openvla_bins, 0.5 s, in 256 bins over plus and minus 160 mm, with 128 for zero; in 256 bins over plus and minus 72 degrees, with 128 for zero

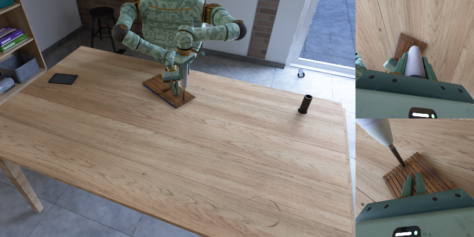R -8 -140 1498, 19 97 -11, -97 17 -19, 9. L 32 -221 1360, 0 73 68, -61 54 -58, 36. Base. Camera 948, 1 -73 -68

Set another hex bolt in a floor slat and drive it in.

128 128 128 128 128 128 21 128 129 128 128 128 128 60 128 128 128
